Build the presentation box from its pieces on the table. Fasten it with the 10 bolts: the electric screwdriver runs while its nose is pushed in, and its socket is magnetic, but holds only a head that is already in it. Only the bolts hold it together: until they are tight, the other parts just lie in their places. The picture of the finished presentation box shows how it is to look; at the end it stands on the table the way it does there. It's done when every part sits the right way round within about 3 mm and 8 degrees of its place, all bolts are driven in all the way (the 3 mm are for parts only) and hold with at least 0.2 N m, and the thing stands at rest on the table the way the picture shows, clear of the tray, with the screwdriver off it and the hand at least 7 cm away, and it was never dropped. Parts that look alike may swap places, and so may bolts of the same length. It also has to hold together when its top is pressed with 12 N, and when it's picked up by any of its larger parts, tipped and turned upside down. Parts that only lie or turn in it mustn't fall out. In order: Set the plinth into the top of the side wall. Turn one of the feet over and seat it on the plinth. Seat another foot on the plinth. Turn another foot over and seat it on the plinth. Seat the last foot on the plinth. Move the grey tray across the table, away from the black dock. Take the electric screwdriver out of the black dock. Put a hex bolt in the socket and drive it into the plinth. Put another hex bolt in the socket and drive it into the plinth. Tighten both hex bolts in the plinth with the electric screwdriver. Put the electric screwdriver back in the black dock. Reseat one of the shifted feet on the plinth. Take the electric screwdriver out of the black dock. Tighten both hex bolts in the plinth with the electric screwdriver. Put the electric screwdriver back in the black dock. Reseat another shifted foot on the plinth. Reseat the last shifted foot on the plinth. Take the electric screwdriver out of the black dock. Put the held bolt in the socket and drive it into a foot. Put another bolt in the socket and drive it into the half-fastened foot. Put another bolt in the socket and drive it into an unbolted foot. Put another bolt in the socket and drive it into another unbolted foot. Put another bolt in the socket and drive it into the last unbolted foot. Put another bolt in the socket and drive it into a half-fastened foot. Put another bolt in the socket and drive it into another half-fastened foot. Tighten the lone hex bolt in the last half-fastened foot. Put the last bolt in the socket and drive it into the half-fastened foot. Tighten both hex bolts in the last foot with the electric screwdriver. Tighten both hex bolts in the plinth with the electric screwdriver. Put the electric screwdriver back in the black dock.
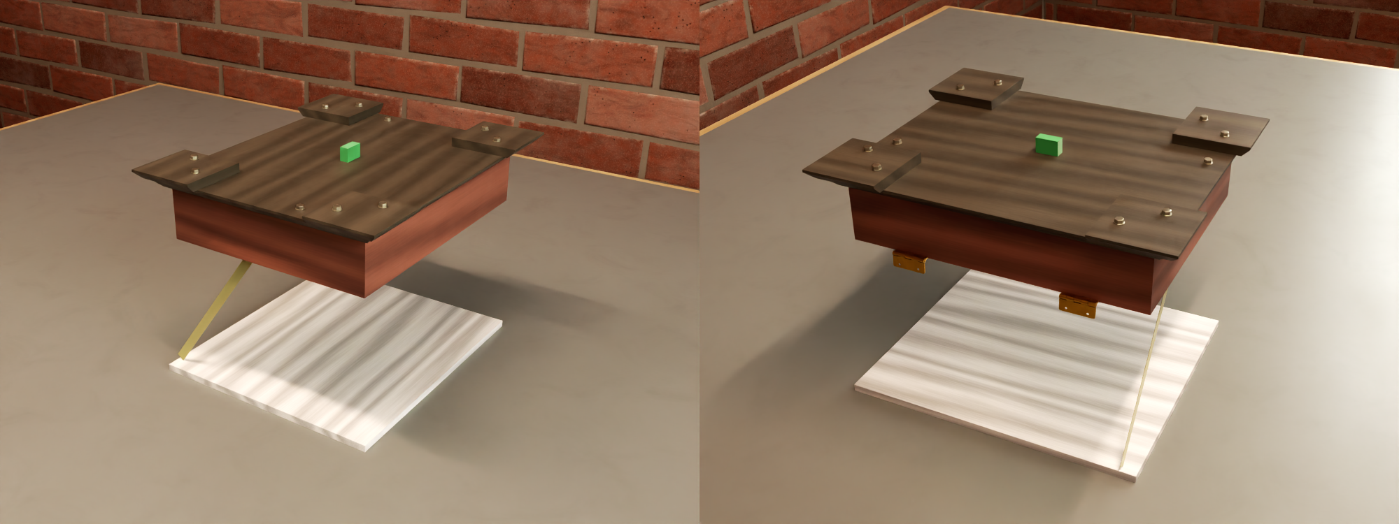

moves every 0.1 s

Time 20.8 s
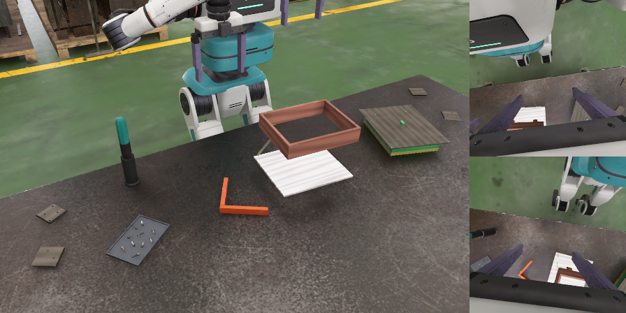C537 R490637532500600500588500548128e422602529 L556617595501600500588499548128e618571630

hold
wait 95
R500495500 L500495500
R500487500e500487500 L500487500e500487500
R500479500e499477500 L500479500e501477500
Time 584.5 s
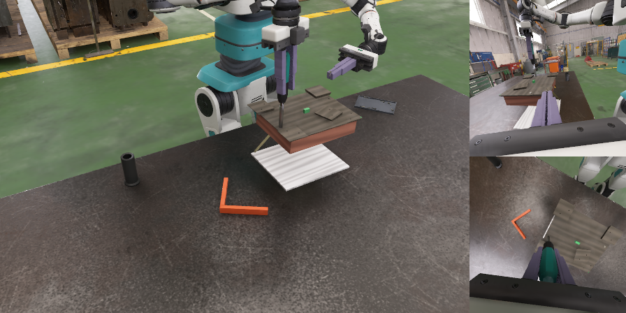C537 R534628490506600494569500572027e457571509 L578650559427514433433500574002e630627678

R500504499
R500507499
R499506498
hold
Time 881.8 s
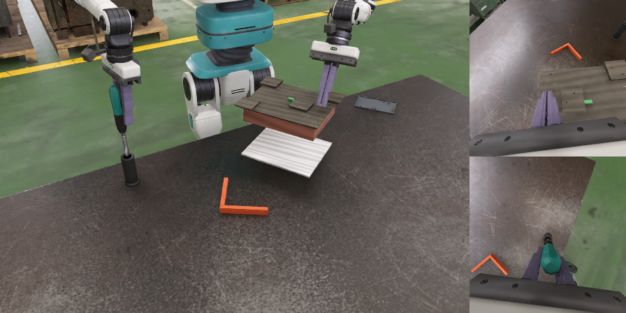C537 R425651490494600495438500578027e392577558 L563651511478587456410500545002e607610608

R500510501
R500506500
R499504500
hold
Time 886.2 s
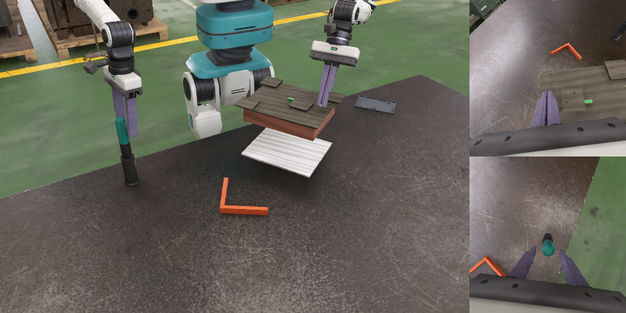C537 R425657491494600495438500578060e392578558 L563651511478587456410500545002e607610608

R500471500
R501470499
R501474499
R501481499
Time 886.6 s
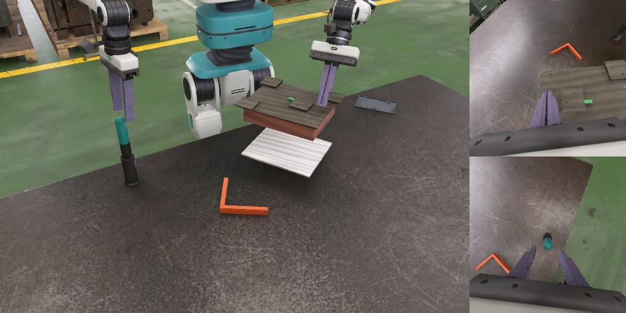C537 R425644490494600495438500578060e391575558 L563651511478587455410500545002e607610608

R500490500
R500496500
hold
hold
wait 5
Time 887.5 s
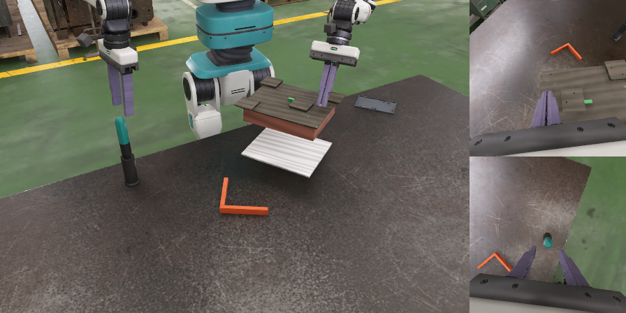C537 R425642490494600495438500578060e392575558 L563651511478587456410500545002e607610608

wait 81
R500496500 L500496500
R500492500 L500491500
R501489500 L503487504501500500500
R501488500501500499500 L507485509
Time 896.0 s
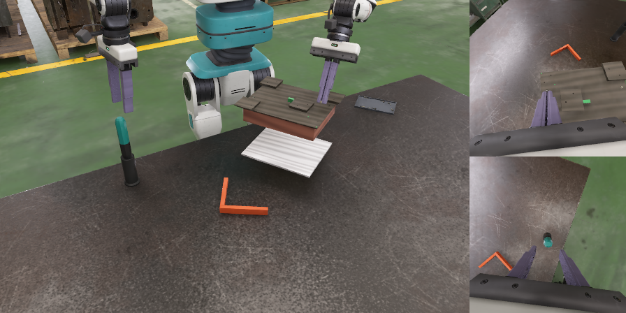C537 R425638490494600495438500578060e392574558 L563647512478587456410500545002e607608608

R501491501502500498500 L515488518503500499500
R501497501502500497500 L521494528505500498500
R501502500502500496500 L527497536506500497500
R501504500503500496500 L531498541507500497500
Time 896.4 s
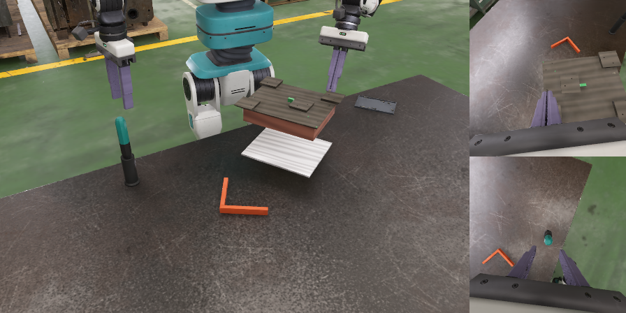C537 R425637491498600498438500578060e392574558 L572644523481590461410500544002e614606615

L532497543508500497500
L531498543508500497500
R500500500 L530500544508500497500
L529501545508501496500
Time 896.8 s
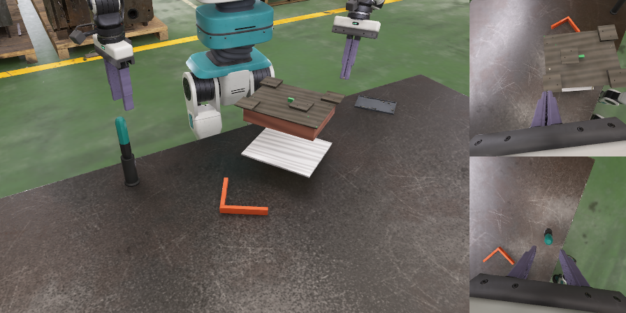C537 R426637491500600500438500578060e393574558 L586643542485594470410500544002e623603627

L530500545508501496500
L532500544508500497500
L532500543508500497500
L531499543508500497500
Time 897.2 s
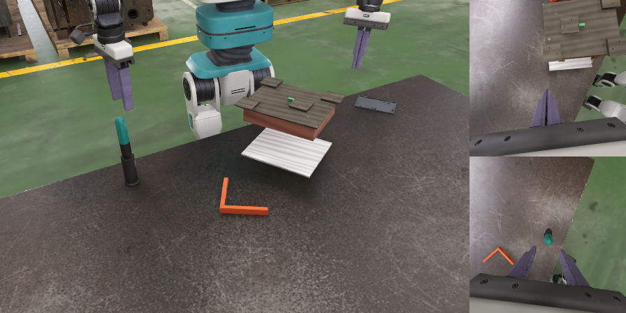C537 R425637491500600500438500578060e392574558 L600643561490598481410500544002e629600642

L530498543507500497500
L530498543507500497500
R500500500 L530497543508500497500
L529497542508500496500
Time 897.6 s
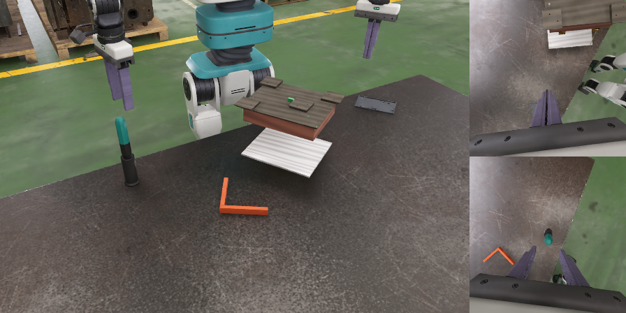C537 R425637491500600500438500578060e392574558 L613641580495599491410500544002e633596656

L527497538507500496500
L525498532506500497500
L519499523504500499500
L511499515503500499500
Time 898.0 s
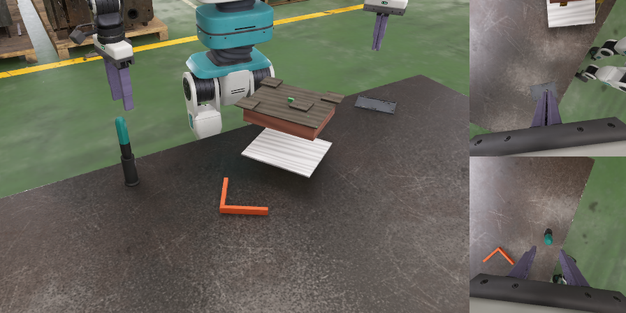C537 R425637491500600500438500578060e392574558 L624640595499600499410499544002e633593667

L505500507
hold
hold
hold
hold
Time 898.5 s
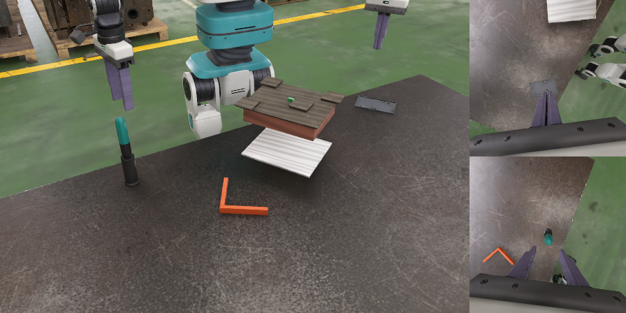C537 R425637491500600500438500578060e392574558 L625640596500600501410500544002e633593668

R501500499 L500499501 B500500504
R507500497500499500500 L502500506500499500500 B500500516
R520500492500497500500 L507500515500496500500 B500500533
R532499489500494500500e523491484 L510500525500494500500 B500500548
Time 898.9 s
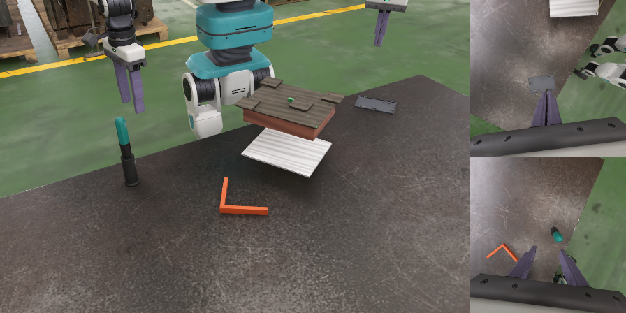C537 R437638485500600500432500574060e400573550 L628640606500600501407500537002e631592678

R536499490500494501500 L509501529500494501500 B500500558
R530499493499495501500 L506501526500495501500 B500500561
R519500497 L502499515500497500500 B500500558
R503501499 L499499502 B500500548
